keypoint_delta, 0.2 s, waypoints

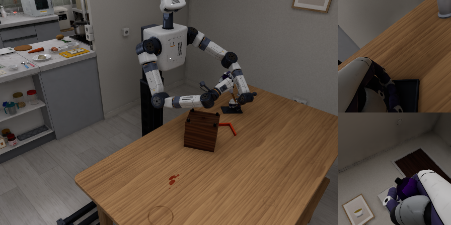R 373 651 1493, 34 -20 92, 75 -54 -39, 0, tips 34 66 101, 20 38 68, 5 36 68, -9 32 64, -21 30 62. L 536 1067 1777, 8 98 20, 54 12 -83, 0, tips 18 -40 104, 19 -53 107, 7 -45 63, -10 -42 57, -22 -42 51. Base. Camera 1065, 1 53 85, 100 -2 0

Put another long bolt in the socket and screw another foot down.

R500499500500501501500501501t498505497i501509488m500510490r498512488l500509485 L500495501500501500500501500t500496499i501503498m500501501r500498499l501501500
